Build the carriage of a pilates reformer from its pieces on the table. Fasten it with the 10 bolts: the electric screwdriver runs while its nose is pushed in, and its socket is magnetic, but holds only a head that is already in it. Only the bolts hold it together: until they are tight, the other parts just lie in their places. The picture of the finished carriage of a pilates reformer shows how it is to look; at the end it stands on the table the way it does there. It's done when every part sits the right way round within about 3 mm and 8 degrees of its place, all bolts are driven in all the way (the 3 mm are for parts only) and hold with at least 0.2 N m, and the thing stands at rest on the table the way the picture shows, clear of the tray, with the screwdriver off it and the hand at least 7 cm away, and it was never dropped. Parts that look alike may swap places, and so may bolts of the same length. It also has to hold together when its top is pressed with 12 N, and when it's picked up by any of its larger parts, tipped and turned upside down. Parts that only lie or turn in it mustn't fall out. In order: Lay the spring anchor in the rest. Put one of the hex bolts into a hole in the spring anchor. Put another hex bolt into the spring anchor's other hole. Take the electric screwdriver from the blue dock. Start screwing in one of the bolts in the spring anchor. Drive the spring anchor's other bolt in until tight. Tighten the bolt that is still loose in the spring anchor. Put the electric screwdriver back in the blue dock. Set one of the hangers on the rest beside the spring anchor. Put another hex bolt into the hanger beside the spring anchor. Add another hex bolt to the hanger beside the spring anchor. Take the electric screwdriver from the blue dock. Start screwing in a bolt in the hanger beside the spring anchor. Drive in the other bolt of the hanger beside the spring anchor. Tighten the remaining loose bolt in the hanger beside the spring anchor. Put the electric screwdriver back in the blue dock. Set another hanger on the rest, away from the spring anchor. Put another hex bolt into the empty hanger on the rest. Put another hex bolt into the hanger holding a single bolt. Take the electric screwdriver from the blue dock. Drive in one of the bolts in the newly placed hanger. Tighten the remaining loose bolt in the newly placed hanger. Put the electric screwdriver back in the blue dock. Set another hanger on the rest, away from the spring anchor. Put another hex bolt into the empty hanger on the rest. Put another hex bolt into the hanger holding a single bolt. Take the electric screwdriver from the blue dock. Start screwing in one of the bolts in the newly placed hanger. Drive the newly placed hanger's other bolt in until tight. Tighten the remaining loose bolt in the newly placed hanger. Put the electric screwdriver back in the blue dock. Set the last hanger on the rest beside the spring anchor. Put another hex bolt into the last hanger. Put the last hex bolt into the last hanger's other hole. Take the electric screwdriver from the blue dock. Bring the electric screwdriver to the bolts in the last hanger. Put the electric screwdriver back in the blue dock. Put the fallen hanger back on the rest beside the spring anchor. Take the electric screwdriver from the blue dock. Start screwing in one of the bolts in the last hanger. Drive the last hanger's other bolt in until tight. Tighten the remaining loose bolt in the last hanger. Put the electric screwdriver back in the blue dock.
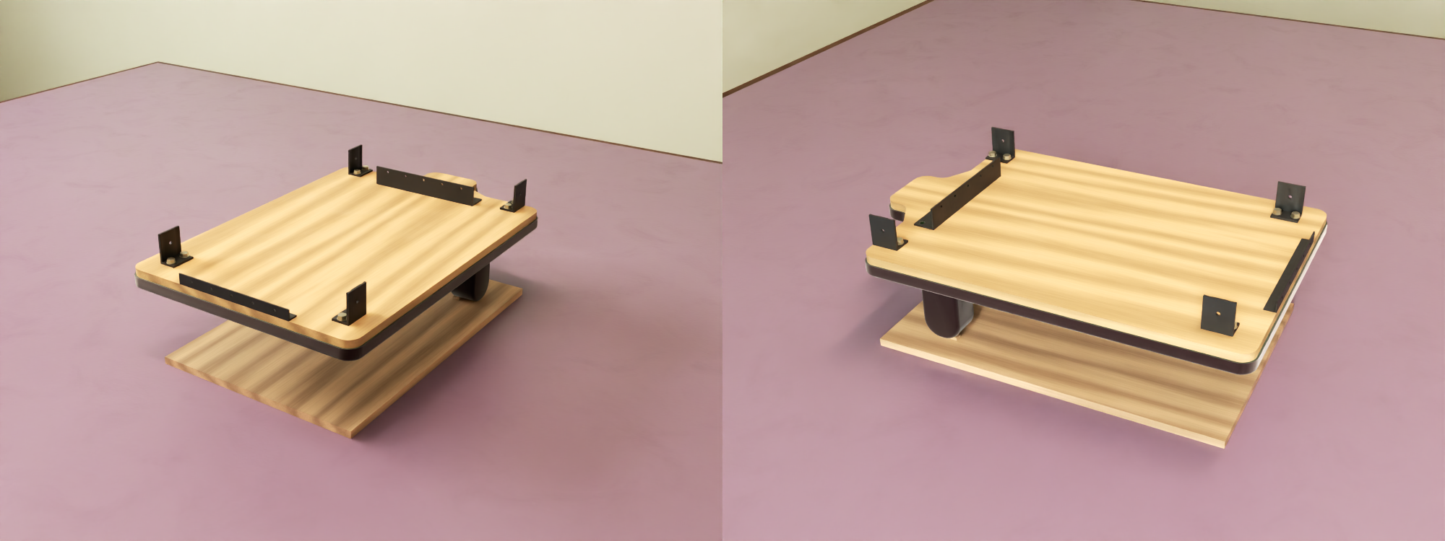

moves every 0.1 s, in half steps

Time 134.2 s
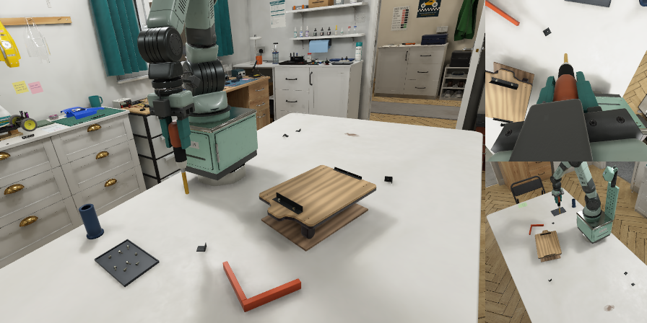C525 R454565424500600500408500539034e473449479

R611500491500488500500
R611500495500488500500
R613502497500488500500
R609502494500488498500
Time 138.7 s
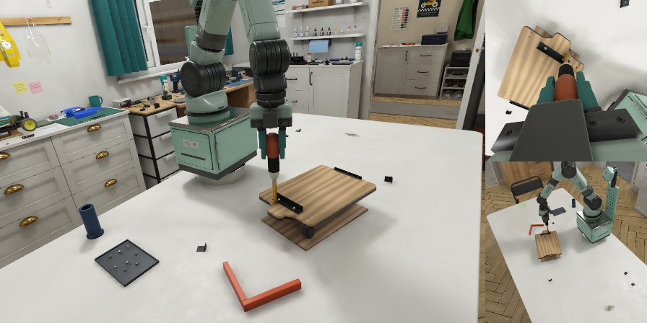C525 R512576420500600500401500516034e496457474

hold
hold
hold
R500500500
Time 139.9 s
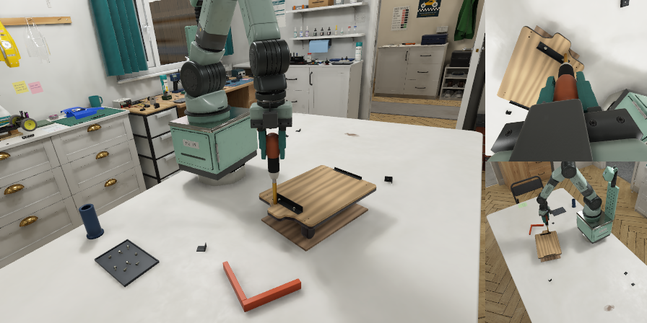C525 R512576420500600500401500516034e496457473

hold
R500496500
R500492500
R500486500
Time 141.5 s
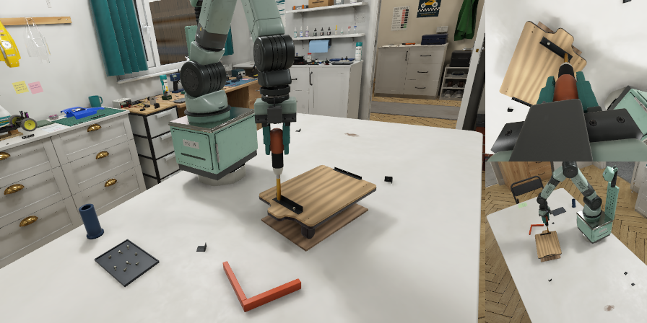C525 R514574422500600500401500516034e496456476

hold
hold
hold
hold
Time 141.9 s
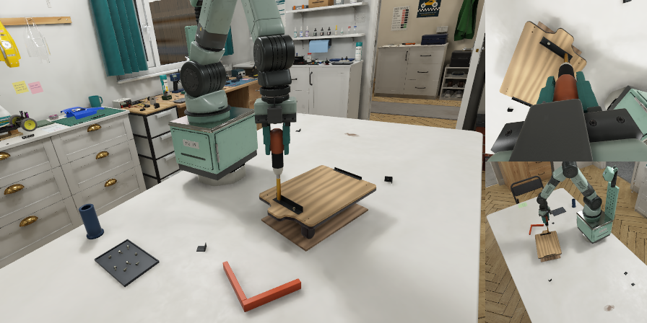C525 R514574422500600500401500516034e496456476

hold
hold
hold
hold
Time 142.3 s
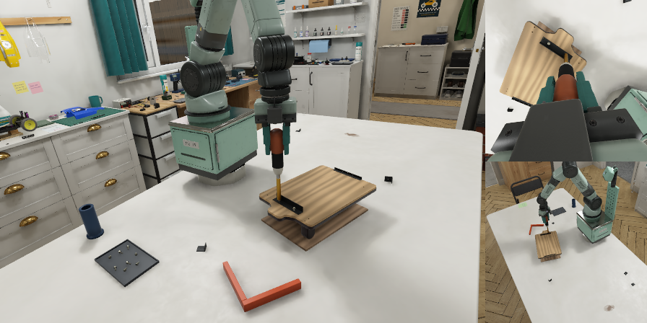C525 R514574422500600500401500516034e496456476

R500500498
R500500500
hold
R500500502
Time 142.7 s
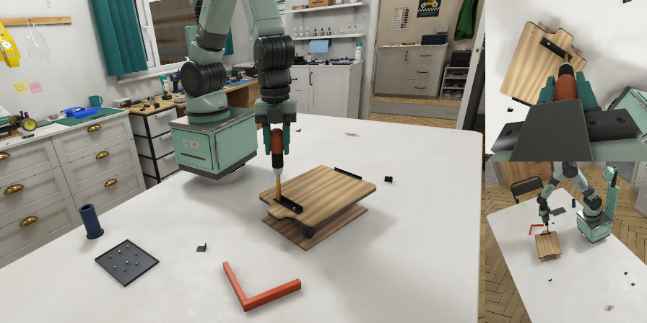C525 R514574422500600500401500516034e496456476

R498500502
R498500500
R498500498
R500500498
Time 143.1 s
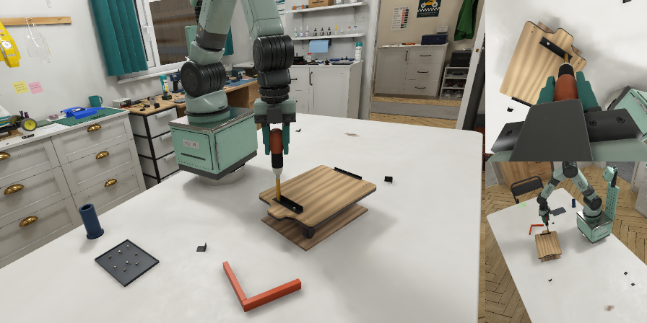C525 R514574422501600500401501516034e496456476

hold
R502502500
hold
hold
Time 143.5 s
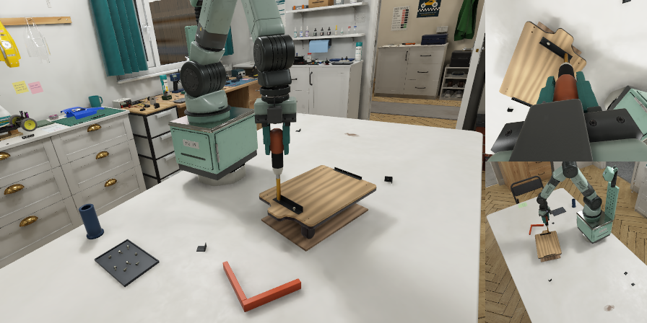C525 R514574422500600500401500516034e497456476

hold
hold
hold
R500502500
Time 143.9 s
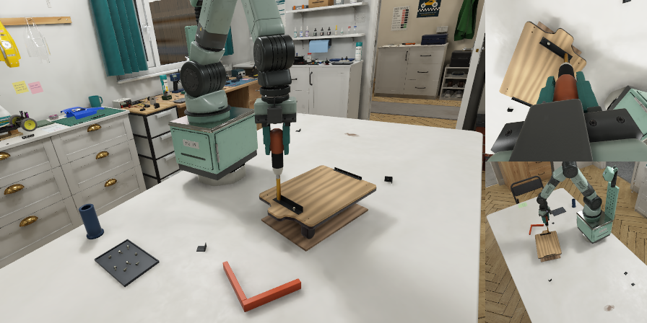C525 R514574422500600500401500516034e497456476

hold
R500500500
R500498500
R500496500500498500500
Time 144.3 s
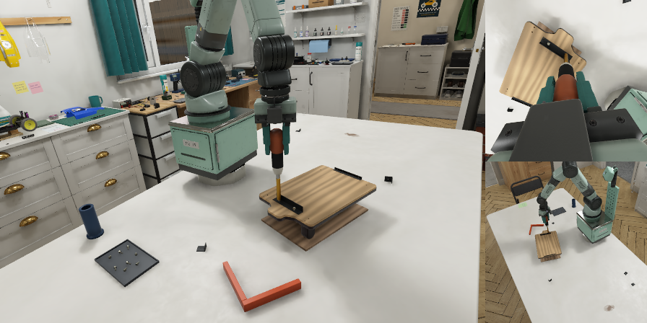C525 R514574422500600500401500516034e496456476

R500496500500496500500
R500496500500496500500
R500496500
hold
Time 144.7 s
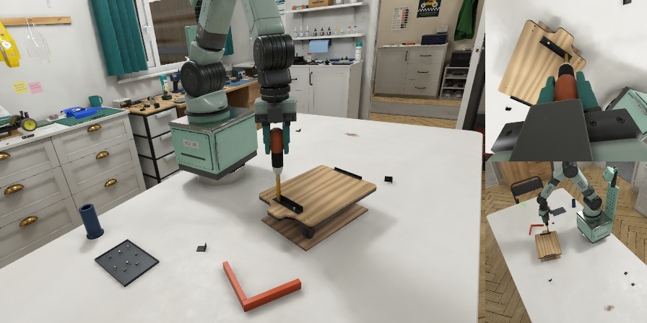C525 R514573422500600500401500514034e496456476

R500496500500504500500
hold
hold
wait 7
Re489498493
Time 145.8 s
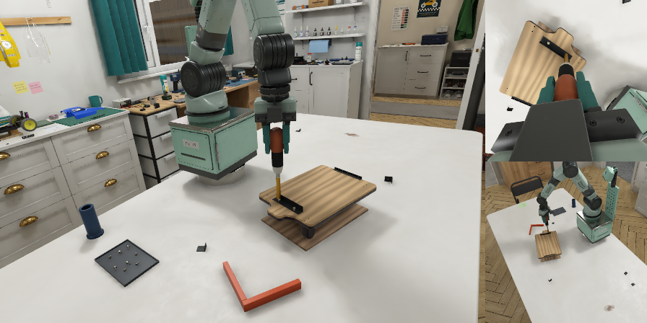C525 R514573422500600500401500516034e496456476

R500494500
R498488498
R500488498500492500500
R501492494500480500500
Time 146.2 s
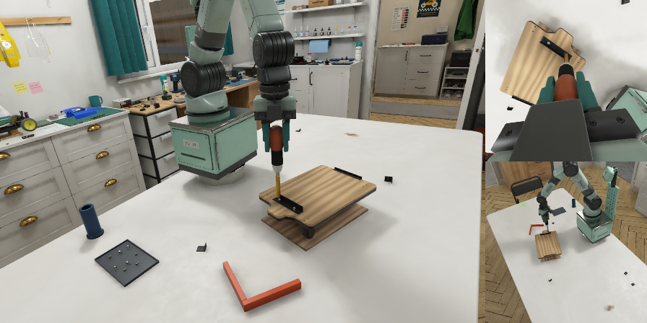C525 R514572422500600500401500514034e494455476

R503496492500472500500
R503496490500468500500
R503496490500468502500
R501496490500468502500
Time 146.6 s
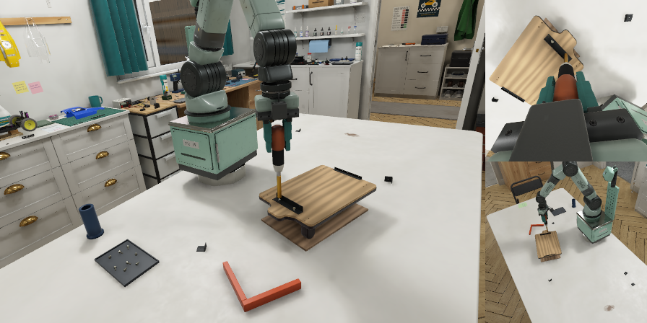C525 R515571420500600500400500492034e493455474

R501496492500476500500
hold
R500498500
R500498500500500500500
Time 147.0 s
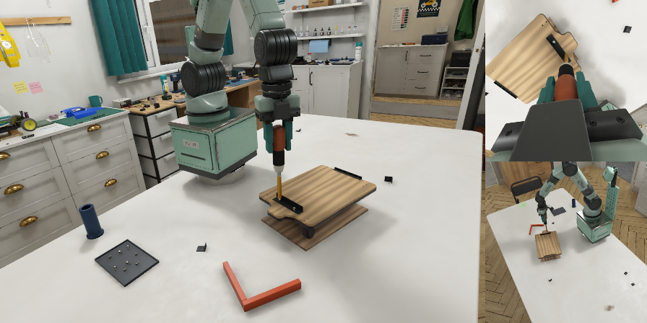C525 R515571419500600500402500481034e493455474

R500498500
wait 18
R500500500
R501504506
R501510512
R500510516
R499506512
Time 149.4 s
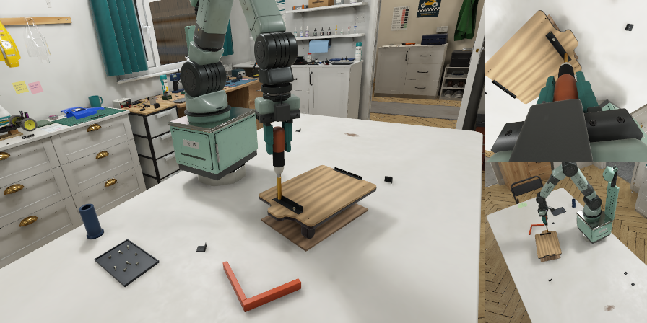C525 R515573421500600500402500481034e493455474

R499504508
R500504504
R500504500
R500502500
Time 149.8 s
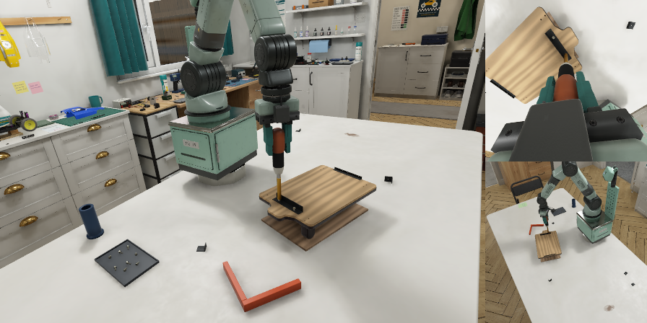C525 R515574422500600500402500481034e493455474

hold
R500502500
hold
hold
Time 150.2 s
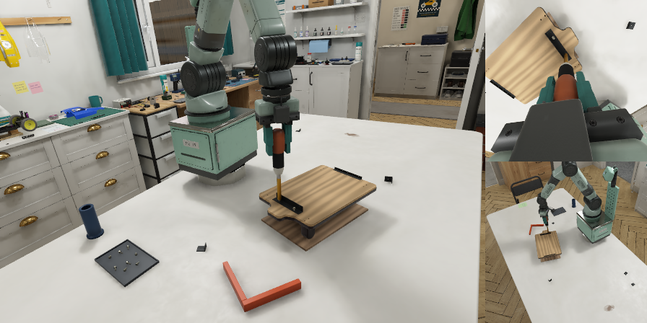C525 R515574422500600500402500481034e493455474

hold
hold
hold
hold
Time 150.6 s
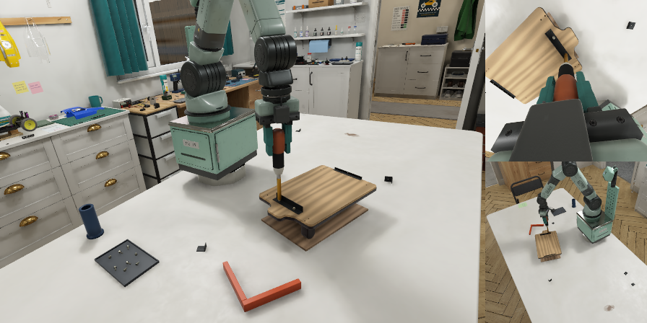C525 R515574422500600500402500481034e493455474

hold
hold
hold
R502500498
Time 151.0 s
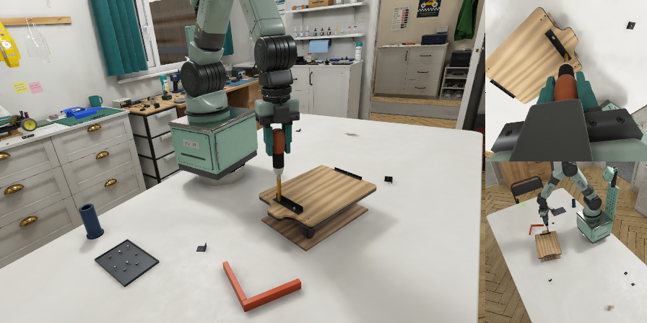C525 R515574422500600500402500481034e493455474

R502500500
hold
R500500502
R498500502
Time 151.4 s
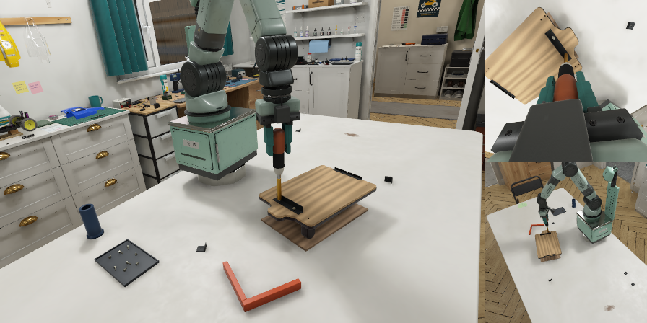C525 R515574422499600500402499481034e494455474

R498500500
R498500498
R500500498
hold
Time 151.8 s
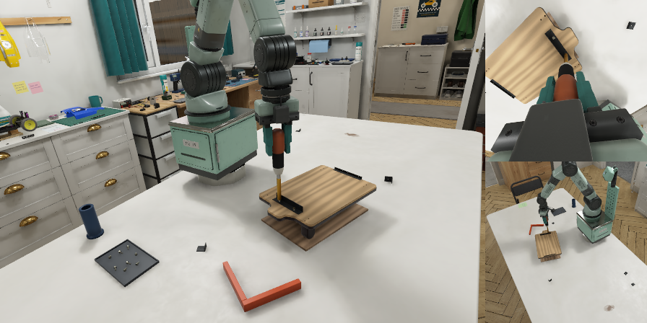C525 R515574422500600500402500481034e493455474

hold
R500502500
hold
hold
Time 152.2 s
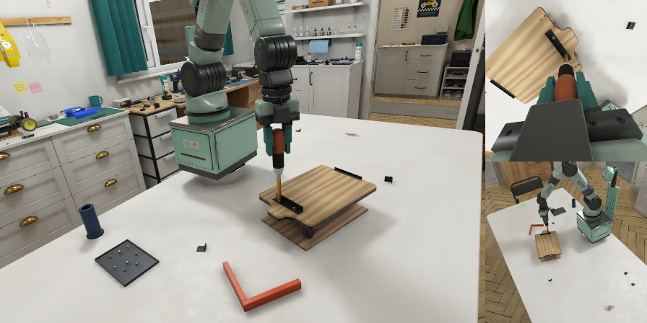C525 R515574422500600500402500481034e493456474

hold
hold
hold
hold
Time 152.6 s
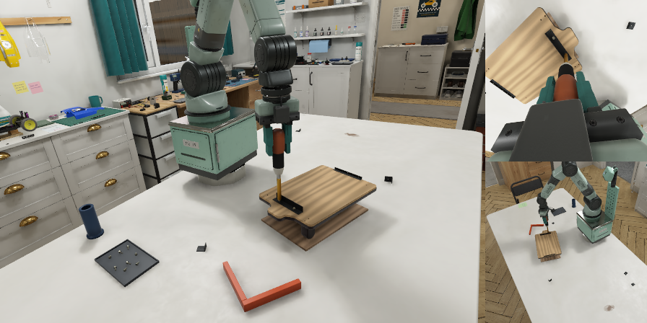C525 R515574422500600500402500481034e493455474

R500500500
R500498500
R500496500500498500500
R500496500500496500500
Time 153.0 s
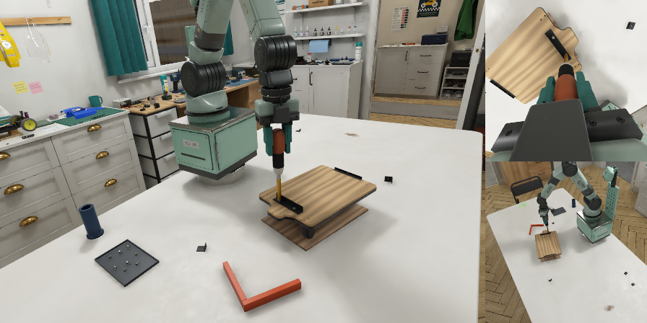C525 R515574422500600500402500481034e493455474

R500496500500496500500
R500496500
hold
R500496500500504500500
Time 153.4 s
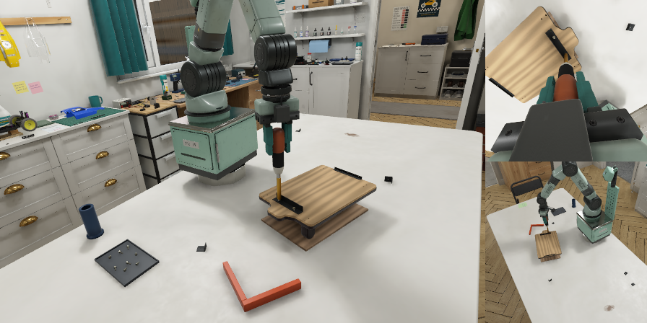C525 R515573422500600500402500479034e493455474

hold
hold
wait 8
R500496500
R502490498
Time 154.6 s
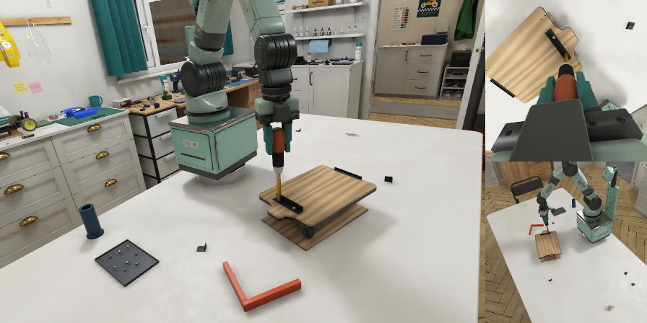C525 R515573422500600500402500481034e493455474

R500488498500510500500
R498492496500526500500
R496496496500536500500
R496496496500538500500
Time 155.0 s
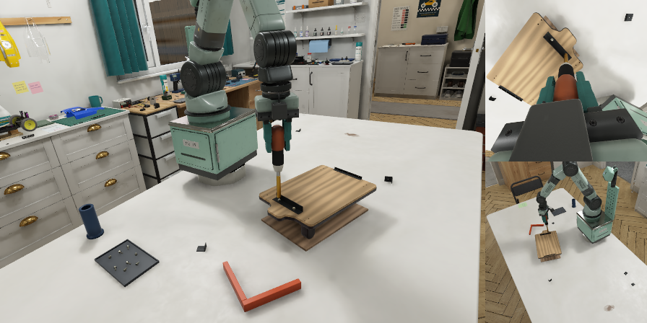C525 R515572422500600500400500496034e493455475

R496496496500538500500
R498496496500536500500
R498496496500538500500
R498496496500538500500
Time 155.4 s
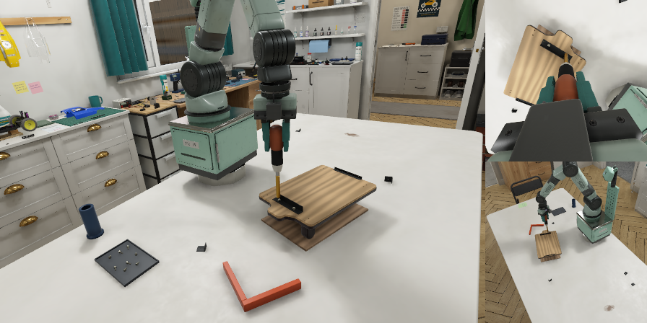C525 R514571421500600500403500524034e495455476

R496498496500538500500
R497498494500538500500
R498498496500528500500
R500498498
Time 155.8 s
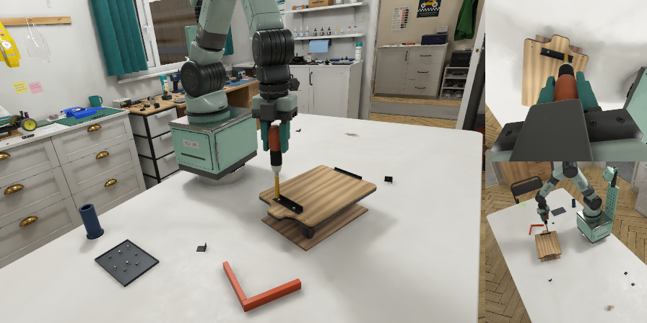C525 R513571420500600500411500546034e496456476

hold
hold
hold
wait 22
R501504506
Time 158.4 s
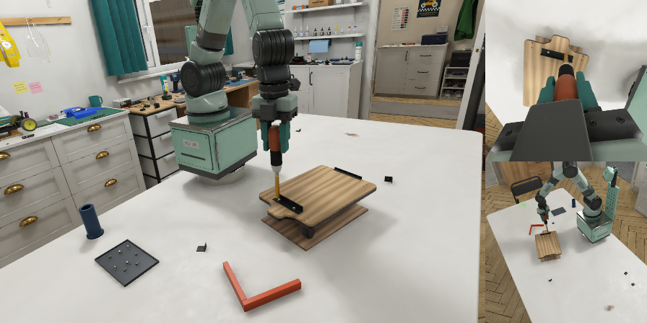C525 R513571420500600500413500548034e496456476

R505510511
R507510513
R505506509
R502504504
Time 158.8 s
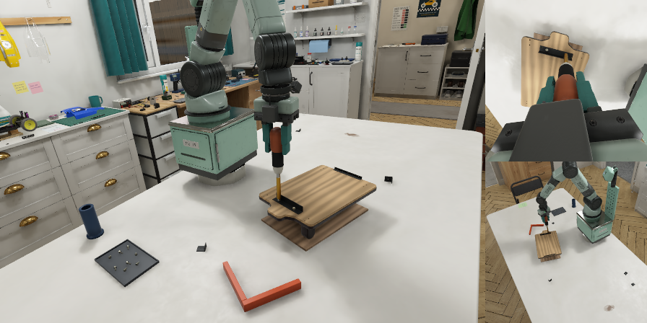C525 R515573422500600500412500548034e497456476

R500504502
hold
R500502500
hold
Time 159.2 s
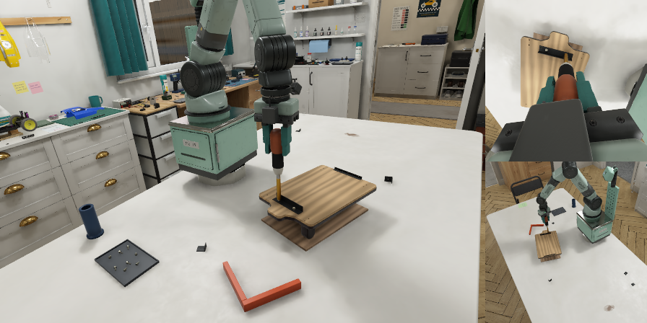C525 R515574422500600501413499548034e498456476

R500500500
R500500500
hold
hold
